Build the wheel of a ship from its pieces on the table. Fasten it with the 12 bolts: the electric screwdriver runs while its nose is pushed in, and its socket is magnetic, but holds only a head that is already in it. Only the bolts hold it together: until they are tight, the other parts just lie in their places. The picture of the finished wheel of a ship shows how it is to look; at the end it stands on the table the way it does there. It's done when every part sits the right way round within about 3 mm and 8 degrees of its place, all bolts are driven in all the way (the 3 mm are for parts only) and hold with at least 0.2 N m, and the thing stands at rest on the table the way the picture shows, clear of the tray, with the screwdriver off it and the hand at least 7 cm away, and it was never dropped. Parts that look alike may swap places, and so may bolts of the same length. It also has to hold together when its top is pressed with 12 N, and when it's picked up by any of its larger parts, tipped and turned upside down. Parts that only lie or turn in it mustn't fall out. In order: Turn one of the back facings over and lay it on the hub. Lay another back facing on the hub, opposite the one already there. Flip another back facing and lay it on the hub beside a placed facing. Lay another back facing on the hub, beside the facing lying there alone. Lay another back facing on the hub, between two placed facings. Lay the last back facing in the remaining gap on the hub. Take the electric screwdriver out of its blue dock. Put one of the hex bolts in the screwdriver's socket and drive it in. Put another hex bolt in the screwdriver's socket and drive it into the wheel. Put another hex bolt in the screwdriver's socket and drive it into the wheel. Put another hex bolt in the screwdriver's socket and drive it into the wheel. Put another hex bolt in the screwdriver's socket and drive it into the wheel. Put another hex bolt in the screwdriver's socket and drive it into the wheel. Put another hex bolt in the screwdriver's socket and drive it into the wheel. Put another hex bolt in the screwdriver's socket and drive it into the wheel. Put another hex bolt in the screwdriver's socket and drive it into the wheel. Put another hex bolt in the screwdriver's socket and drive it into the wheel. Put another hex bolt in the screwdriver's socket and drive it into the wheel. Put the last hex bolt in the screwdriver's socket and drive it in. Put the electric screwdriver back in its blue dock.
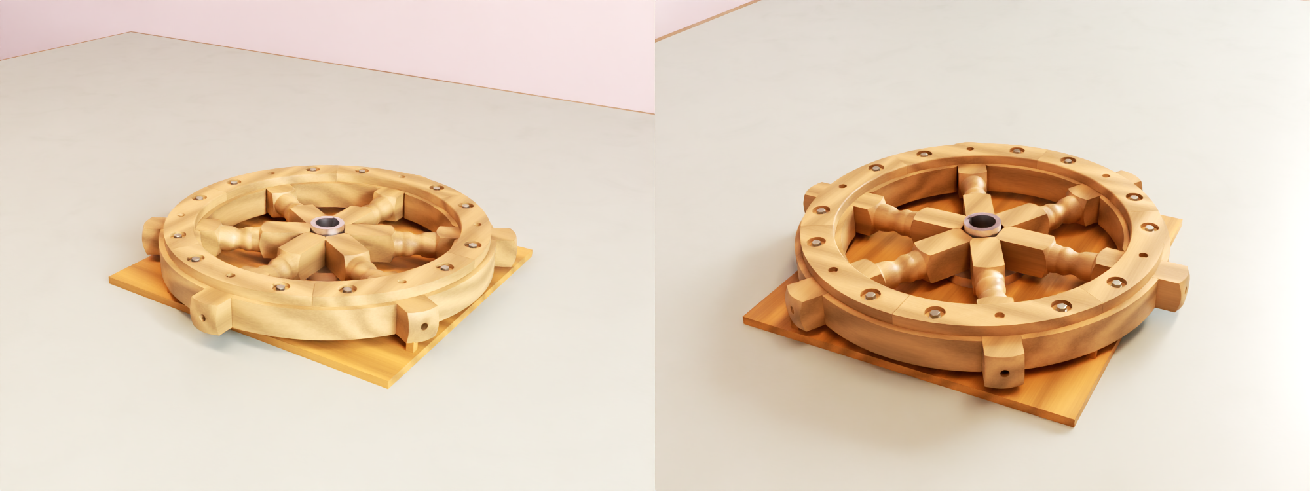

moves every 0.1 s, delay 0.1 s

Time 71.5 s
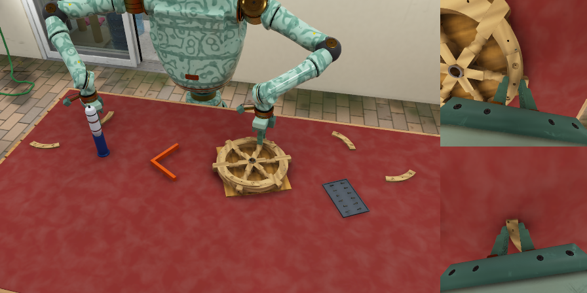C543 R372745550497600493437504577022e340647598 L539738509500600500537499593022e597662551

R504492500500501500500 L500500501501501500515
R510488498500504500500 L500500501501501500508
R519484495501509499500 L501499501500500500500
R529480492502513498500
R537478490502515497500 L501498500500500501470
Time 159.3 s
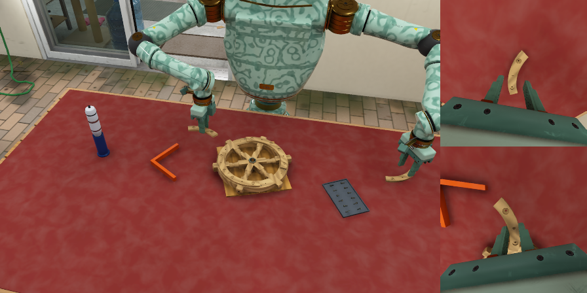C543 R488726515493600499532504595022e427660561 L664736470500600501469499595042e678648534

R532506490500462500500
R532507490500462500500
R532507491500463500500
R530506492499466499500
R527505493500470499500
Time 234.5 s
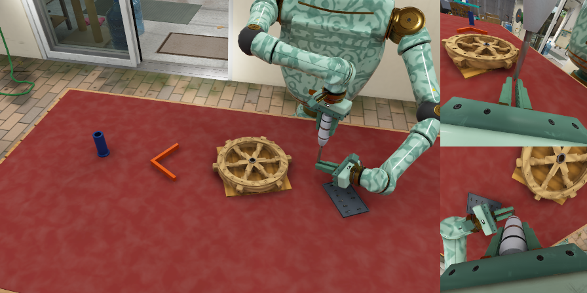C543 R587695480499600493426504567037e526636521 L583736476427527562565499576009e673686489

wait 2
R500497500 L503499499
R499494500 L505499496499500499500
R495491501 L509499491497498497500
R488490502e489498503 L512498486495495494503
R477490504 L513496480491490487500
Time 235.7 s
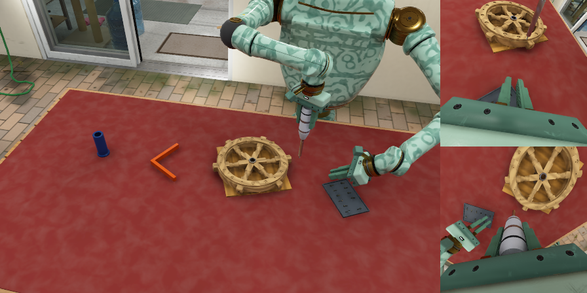C543 R568690483499600492426504567037e509633528 L594734459435570530541498591012e688672485

R450500509 L517508466491476461500
R451500508500500501500 L518512468494477461500
R450499507e472501525 L517513473497479464500
R449498508 L515512480500482470500
R449500509 L511508488501486478500
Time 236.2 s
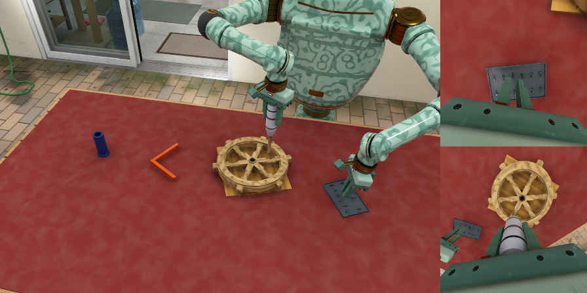C543 R542690487498600492426504567037e492632541 L605738442488599502500498600012e672659475

R450502508 L507505494501491485500
R451505507
R453507506
R458509506500501501500 L501500501
R465508505
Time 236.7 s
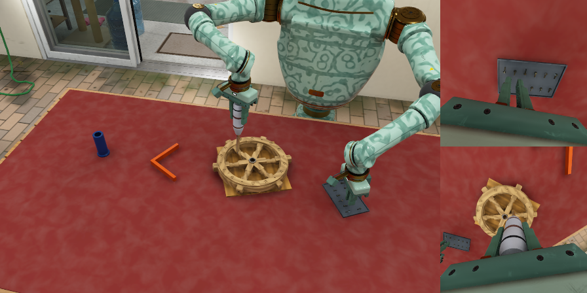C543 R515692491498600492426504567037e480633555 L609740439510599502486499599012e659657474

R475506504
R484503503
R493500502
hold
hold
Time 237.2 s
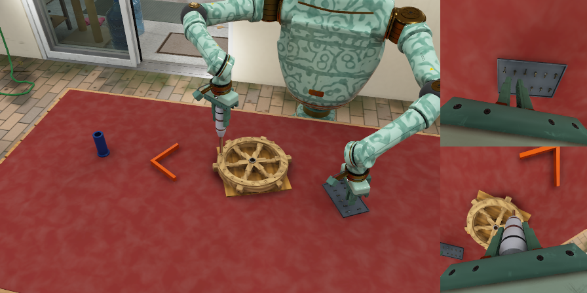C543 R503696493497600493427503568037e477634560 L609740439510599502486499599012e659657474

hold
hold
hold
hold
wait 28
R500499501 L500500501500499499500
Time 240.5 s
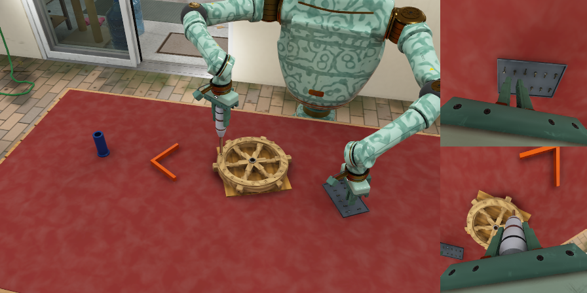C543 R503696493497600493427503568037e477634560 L609740439510599502486499599012e659657474

R500501501 L500502500
R501502501 L500506500
R501503501 L500509501
R501502501 L500508500
R500502501 L500507500
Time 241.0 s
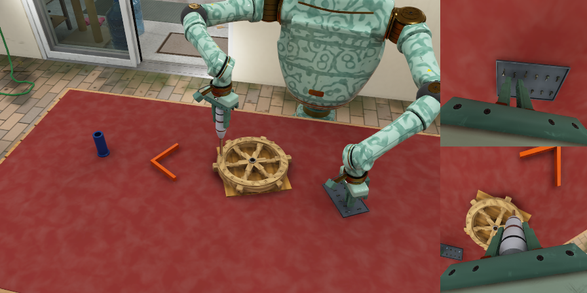C543 R503698493497600493427503568037e477635560 L609743439511599503485499599012e658659474

R500501501 L500505501
R502500502 L501504501
R502499502 L501503501
R500498503 L500502501
R498498501 L500501500
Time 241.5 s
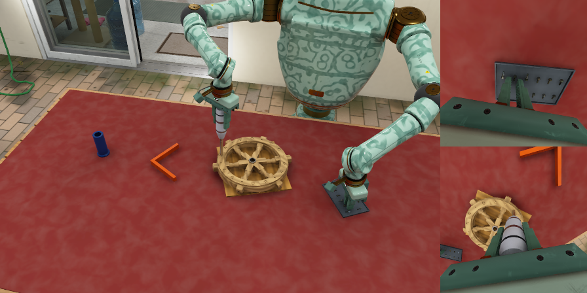C543 R503699493497600492427503568037e477636560 L609746439511599503485499599012e657661475

R497498499 L500501500500500500488
R499498498
R502498498
R503498500
R502498503
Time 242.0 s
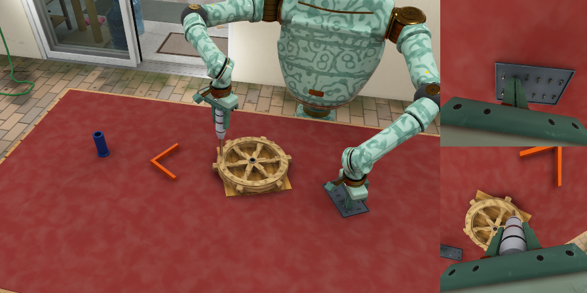C543 R503699493497600493427503568037e477636560 L609746438511599503485499599001e657661475

R500499504
R498499503
R497499500
R499498497501500500500
hold
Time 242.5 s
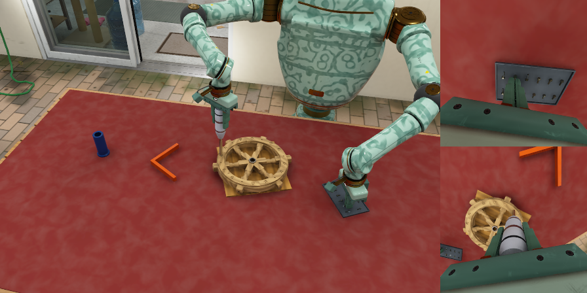C543 R502699494498600492427504568037e477636561 L609746438511599502485499599001e657661475

R501498500
R501499501
hold
hold
hold
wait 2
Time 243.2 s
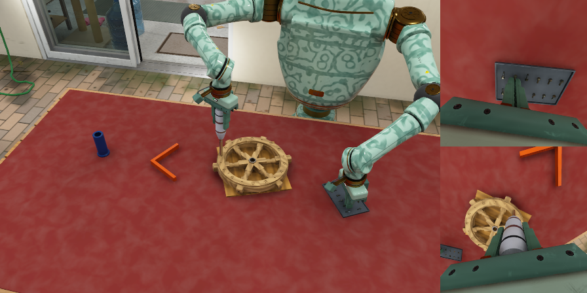C543 R503699493498600493427503568037e477636560 L609746438511599503485499599002e657661475

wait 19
L500500501
R501500500 L501498501
R501501501 L500495501500501502500
R501501501 L498490503499503505500
R500501501 L495487508499506511500
R500502501 L490484514499511518500
R501503501 L484484520500516526500
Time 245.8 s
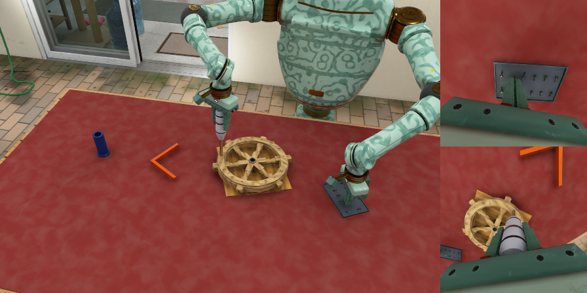C543 R503700493498600493426503568037e477636560 L607743440503600501489499599002e662659474

R501504501 L479484528502520533500
L477486534505522538500
R500503500 L477489538508523539500
L477493539512523539500
L478496540515523538500
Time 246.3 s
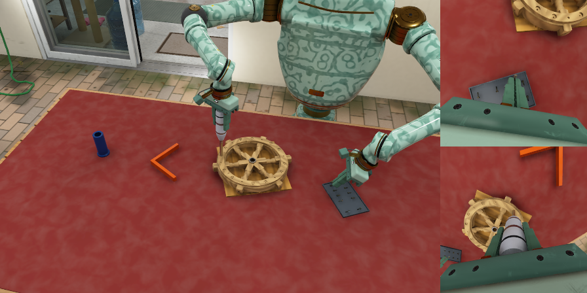C543 R503700493497600493427503568037e477637560 L595736455450585515526498597002e684666481

R500504501 L480498538516522535500
L484499534516519531500
L488499527515515525500
L493500519512511517500
L496500511507507509500
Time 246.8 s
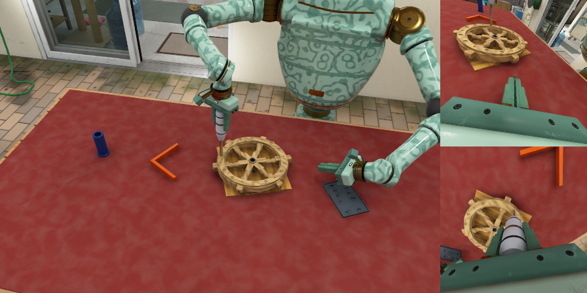C543 R503701493497600493427503568037e477637560 L584735474426538556560499580002e677683488

R500503501 L498500505503503504500
hold
hold
hold
R500503501
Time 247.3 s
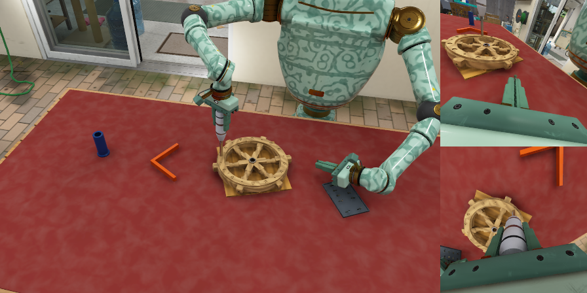C543 R503701493497600493427503568037e477637560 L583735477427527562565499576002e673686489

hold
R500503500
R500504500
hold
hold
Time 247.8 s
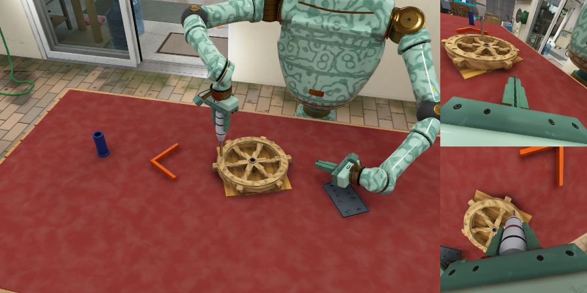C543 R503701493497600493427503568037e477637560 L583735477427527562565499576002e673686489

R500503501
hold
hold
hold
hold
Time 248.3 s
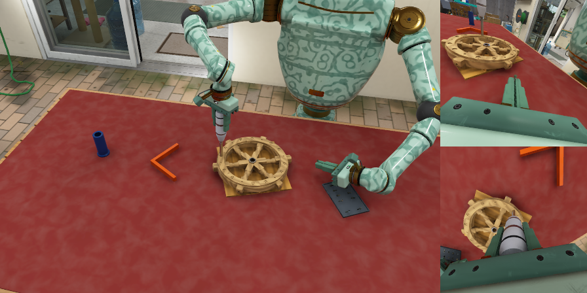C543 R503701493497600493427503568037e477637560 L583735477427527562565499576002e673686489

R500504501
hold
hold
hold
R500504501
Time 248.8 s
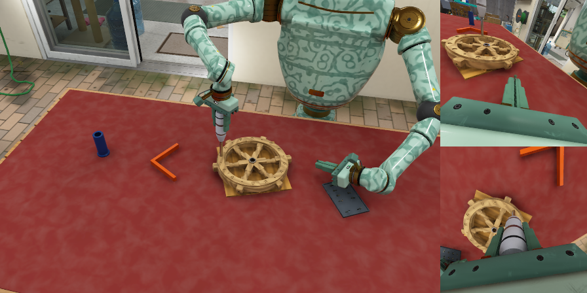C543 R503702493497600493427503568037e477637560 L583735477427527562565499576002e673686489

hold
hold
hold
hold
hold
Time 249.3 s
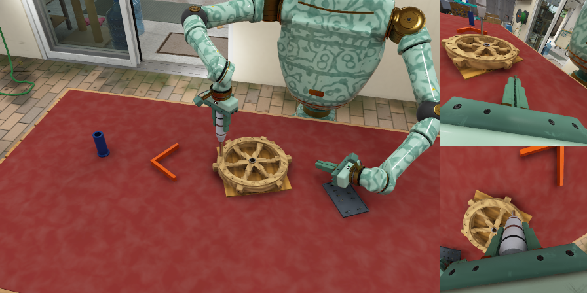C543 R503702493497600492426503568037e477637560 L583735477427527562565499576002e673686489

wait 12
R500503501500499500500
R500501500500498500500
R500498500500497500500
R501494501500497500500
R501493502
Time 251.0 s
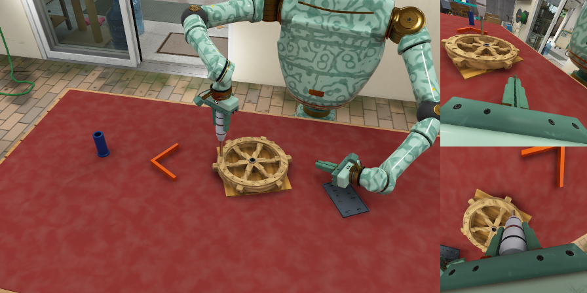C543 R503701493498600493424503565037e477637560 L583735477427527562565499576002e673686489

R501494501500499500500
hold
hold
hold
R500498501
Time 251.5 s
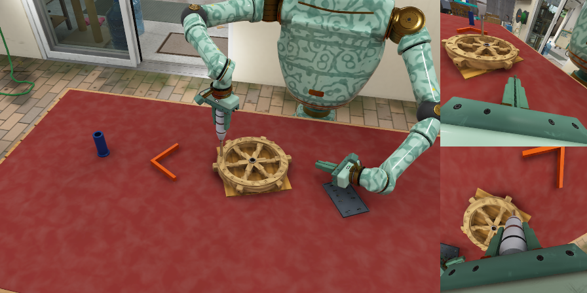C543 R503700493498600493424503564037e477636560 L583735476427527562565499576002e673686489

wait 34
R501497501
R501494501
R506491500
R514488498
R525488496
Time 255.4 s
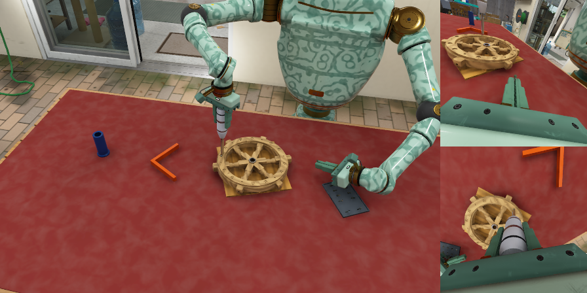C543 R505698493498600493424503565037e477635560 L583735477427527562565499576002e673686489

R535490495
R544492494500501499500
R551494493
R554495493
R555495494500501500500
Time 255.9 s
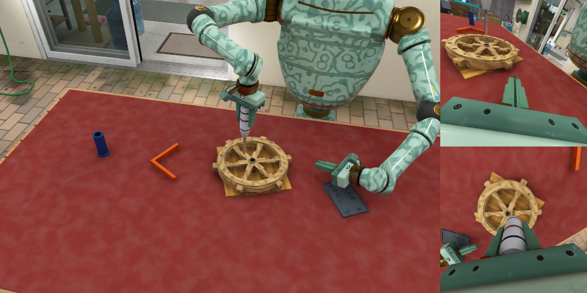C543 R526694490498600493424503565037e483634551 L583735477427528562565499576002e673686489

R554494495
R553495496e527504473
R553496495
R555496494500501499500
R555494493
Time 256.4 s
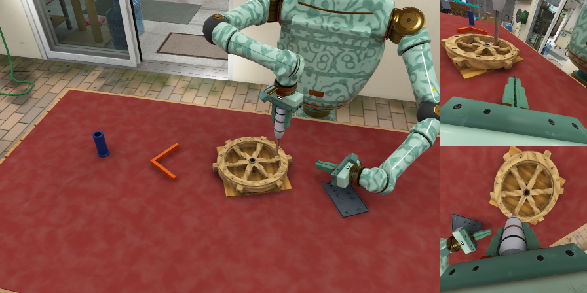C543 R555692486498600493425503566037e498634535 L583736477427527562565499576002e673686489

R554494493
R550495494499501500500
R545496495
R535496496
R523497497
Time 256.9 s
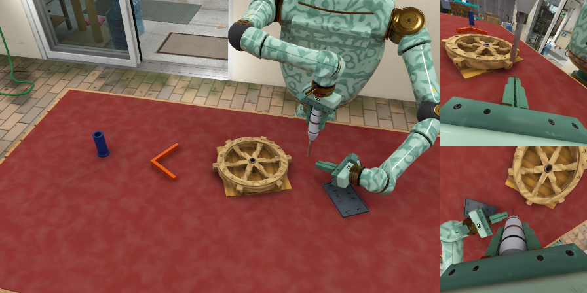C543 R581691483498600493426503567037e518634524 L583735476427527562565499576002e673686489

R512498499
hold
hold
hold
hold
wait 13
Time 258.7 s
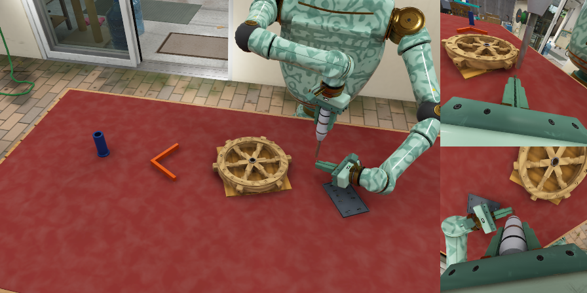C543 R585690482498600493426504567037e523634522 L583735477427527562565499576002e673686489

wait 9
R501499500
R502500500
R502503499
R503504498
R503503498
R502502499
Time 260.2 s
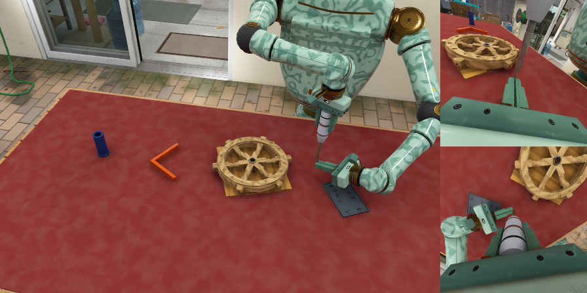C543 R587692481498600493426504567037e525635521 L583735477427527562565499576002e673686489

R501502500
R500502500 L500499501
R500501500
R500500500500502500500
R500500500500511500500e500506500
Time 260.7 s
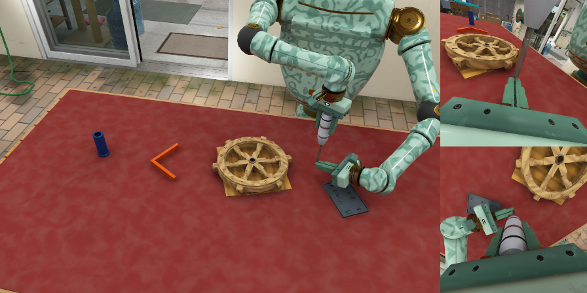C543 R587694480499600493426504568037e525636521 L583736477427528562565499576002e673686489

R500500500500520500500
R500500500499525500500
R501499501499526500500
R501498501499526500500
R500498501500526500500
